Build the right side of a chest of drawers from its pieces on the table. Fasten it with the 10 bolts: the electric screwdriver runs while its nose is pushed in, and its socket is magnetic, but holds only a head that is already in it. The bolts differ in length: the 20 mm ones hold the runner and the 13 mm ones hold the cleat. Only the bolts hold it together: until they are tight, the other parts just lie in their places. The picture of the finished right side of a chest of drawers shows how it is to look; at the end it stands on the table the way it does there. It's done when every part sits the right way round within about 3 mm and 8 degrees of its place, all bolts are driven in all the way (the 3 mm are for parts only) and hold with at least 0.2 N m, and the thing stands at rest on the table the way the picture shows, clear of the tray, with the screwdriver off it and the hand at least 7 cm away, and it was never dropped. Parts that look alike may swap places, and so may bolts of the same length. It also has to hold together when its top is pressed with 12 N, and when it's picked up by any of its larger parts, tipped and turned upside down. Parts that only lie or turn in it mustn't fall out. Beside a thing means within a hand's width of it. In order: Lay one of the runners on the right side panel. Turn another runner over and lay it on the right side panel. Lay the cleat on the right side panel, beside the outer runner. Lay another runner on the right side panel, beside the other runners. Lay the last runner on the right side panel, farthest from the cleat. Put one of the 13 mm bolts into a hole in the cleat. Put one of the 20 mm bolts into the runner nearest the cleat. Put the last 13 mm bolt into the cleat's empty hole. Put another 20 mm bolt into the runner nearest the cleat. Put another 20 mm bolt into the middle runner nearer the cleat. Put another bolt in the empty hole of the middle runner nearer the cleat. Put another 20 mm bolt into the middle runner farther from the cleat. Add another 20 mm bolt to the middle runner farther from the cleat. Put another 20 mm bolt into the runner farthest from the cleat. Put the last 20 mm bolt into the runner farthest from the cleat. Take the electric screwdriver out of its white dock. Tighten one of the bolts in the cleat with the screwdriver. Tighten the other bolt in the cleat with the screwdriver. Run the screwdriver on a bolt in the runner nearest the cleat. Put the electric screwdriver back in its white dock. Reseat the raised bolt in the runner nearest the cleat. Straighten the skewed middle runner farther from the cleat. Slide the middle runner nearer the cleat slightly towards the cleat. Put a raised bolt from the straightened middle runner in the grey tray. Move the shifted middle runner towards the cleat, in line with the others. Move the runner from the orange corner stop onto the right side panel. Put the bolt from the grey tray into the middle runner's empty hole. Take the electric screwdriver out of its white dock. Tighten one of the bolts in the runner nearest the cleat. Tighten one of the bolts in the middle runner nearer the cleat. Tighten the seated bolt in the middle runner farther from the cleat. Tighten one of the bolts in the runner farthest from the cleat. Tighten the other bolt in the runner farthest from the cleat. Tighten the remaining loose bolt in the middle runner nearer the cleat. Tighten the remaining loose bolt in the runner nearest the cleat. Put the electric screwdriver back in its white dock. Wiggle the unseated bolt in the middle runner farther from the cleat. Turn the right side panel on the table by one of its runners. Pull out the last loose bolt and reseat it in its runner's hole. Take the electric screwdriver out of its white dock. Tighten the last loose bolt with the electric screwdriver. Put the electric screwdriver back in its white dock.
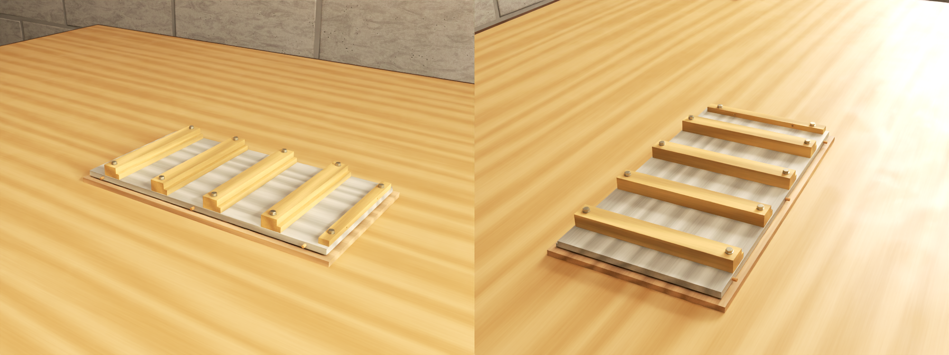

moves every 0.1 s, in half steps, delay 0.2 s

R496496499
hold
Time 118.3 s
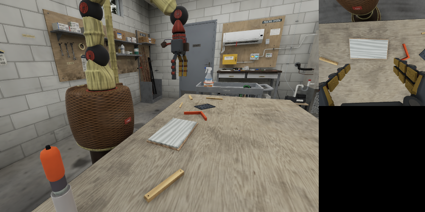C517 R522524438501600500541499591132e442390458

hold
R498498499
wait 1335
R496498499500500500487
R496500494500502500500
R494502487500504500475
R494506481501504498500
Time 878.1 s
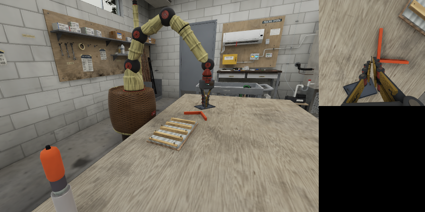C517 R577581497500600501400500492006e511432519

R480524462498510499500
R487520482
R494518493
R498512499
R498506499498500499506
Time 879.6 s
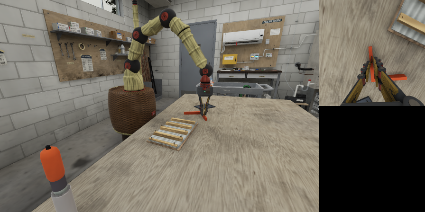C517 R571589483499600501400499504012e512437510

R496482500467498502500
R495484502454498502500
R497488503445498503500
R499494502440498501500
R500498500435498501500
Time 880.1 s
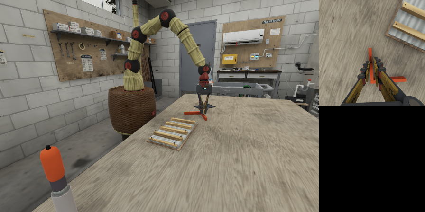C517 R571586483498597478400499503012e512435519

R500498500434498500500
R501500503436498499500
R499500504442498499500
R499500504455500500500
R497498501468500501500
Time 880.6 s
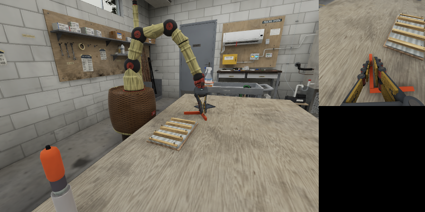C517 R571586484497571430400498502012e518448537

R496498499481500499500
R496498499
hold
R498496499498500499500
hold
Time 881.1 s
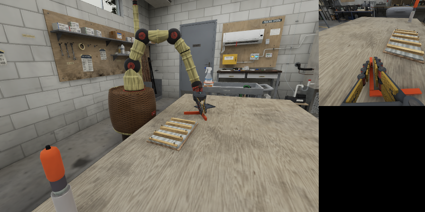C517 R571586484497551414400499502012e524458543

hold
hold
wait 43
R498498499
R499502497500498500500
R499506497
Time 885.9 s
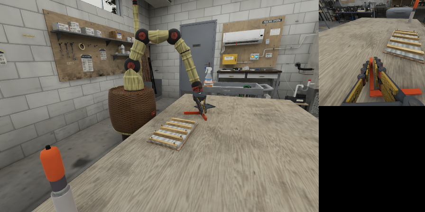C517 R571586484497550414400499502012e524459543

R497510497500498500500
R498510499
R496508499
hold
R496500499502500501494
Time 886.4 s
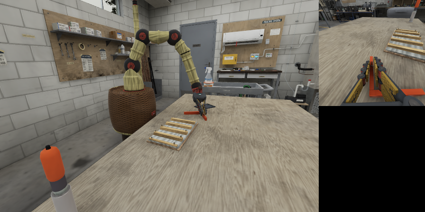C517 R571589484498550414400499501012e525461543

hold
hold
hold
R496500499500500500500
hold
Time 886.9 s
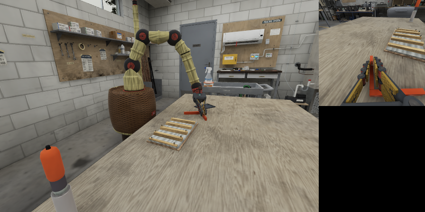C517 R572589484499551414400499501010e525461543

hold
hold
hold
hold
hold
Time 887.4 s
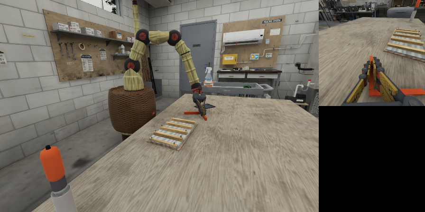C517 R571589484498550413400499501006e525461543

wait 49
R498498499
R498494499
R496486499503500499500
R489472496507500498500
R476462489513502499500
R461456479522504500500
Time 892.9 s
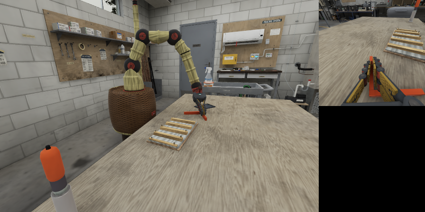C517 R571588484498551414400499501006e525460543

R445454470532508499500
R430454460546512498500
R416462455553512497500
R409474452557514496500
R408484454557514496500
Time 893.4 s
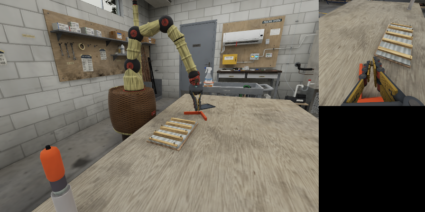C517 R558577477495574433400499507006e509440534

R418490456553512495500
R423494460552512494500
R425498461547512494500
R430502460543512493500
R430504460543510493500
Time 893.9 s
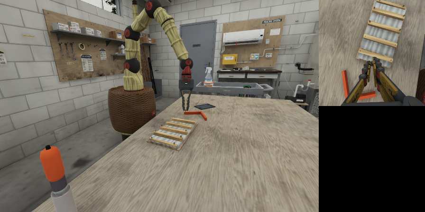C517 R536575465495597476401499517006e490421515

R423504460549510491500
R418504458552512488500
R423508460548512486500
R434514464542510486500
R452522475531506491500
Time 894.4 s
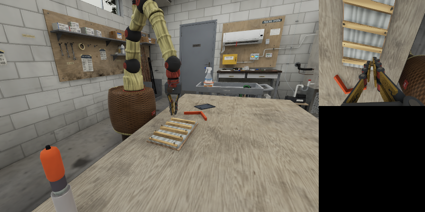C517 R514577453506597523404499528006e478422488

R469524486519504494500
R486520497509502499500
R495512502
R499504502
hold
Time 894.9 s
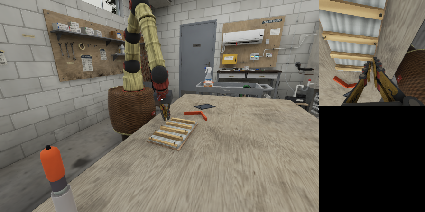C517 R506582449512591539405499531006e474430475

R497498501
hold
hold
hold
hold
hold
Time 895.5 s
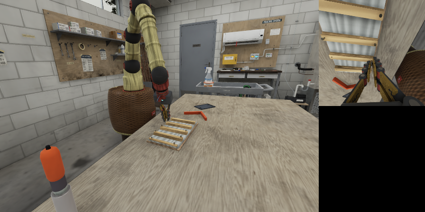C517 R506583449511591539405499531006e474431475

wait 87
R499498502501500498500
R500500504500500496500
R500502504498502495500
R500500506
R500500504499502497500
R501500503
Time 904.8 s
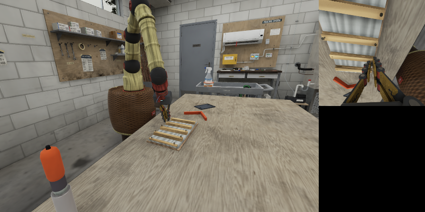C517 R506583449514591538405501532006e474431475

hold
R499498504
hold
hold
hold
hold
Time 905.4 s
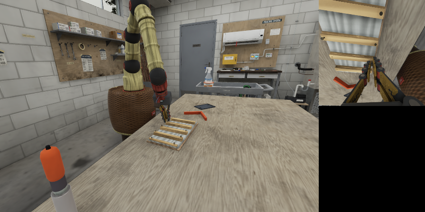C517 R507584449515591538405502532006e473431475

R500498504
R499498504
R497498503
R497498501
R500498500
R501498503
hold
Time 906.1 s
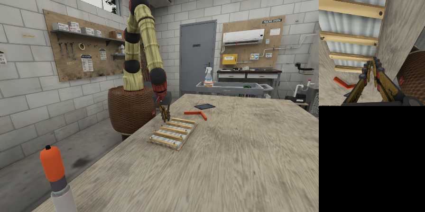C517 R506584449515591538405502532006e473431474

R497496503
hold
R497498501
R499500502
hold
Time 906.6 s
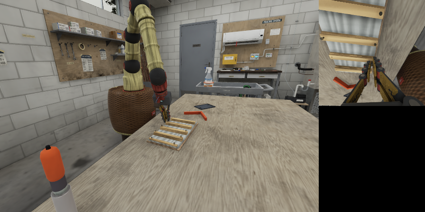C517 R506584449515591538405502532006e473431474

hold
hold
hold
hold
hold
hold
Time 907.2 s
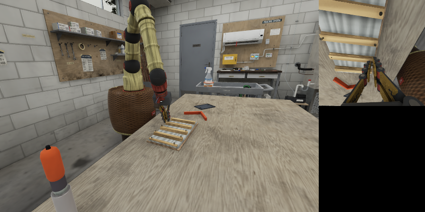C517 R506585449515591538405502532006e473432474

hold
hold
hold
hold
hold
hold
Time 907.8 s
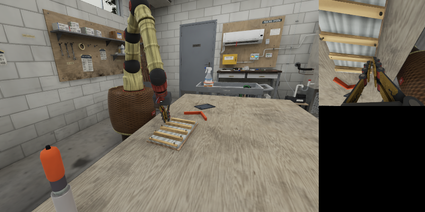C517 R506585449515591538405502532006e473432474

hold
hold
hold
hold
hold
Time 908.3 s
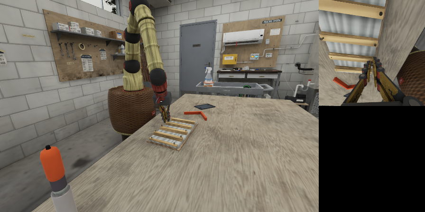C517 R506585449515591538405502532006e473432474

R499498502
R499500502
R499504502
R499506502
R499504502
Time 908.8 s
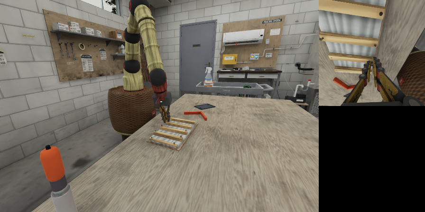C517 R506585449515591538405502532006e473432474

R499500502498500499507
hold
hold
R499498502
hold
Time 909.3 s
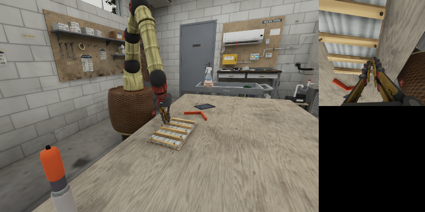C517 R506586449515591537405503532006e474433473

hold
hold
R501490503
R501484503
R500476504
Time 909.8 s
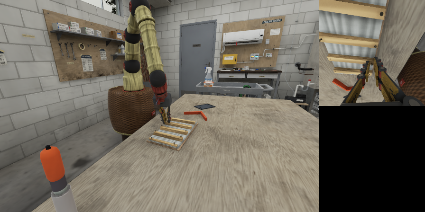C517 R506587449515591537405503532013e474433473

R503470510497498501503
R514466520492496503503
R525464535487496506497
R540468552482494508500
R553474563477492509500
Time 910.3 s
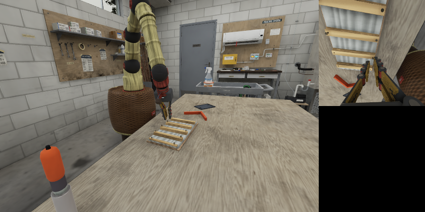C517 R510579453512594533405502530013e474426482

R561480570476488508500
R564484574476486508500
R566486574480482507500
R564488574485478505500
R565492576490474503500
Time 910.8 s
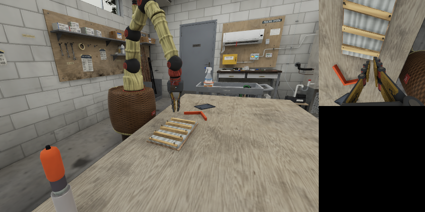C517 R524575469503599514402500521010e481419499

R564496580496472500500
R564498580496470500500
R564498578496470500500
R564498578497470501500
R564500578497470501500
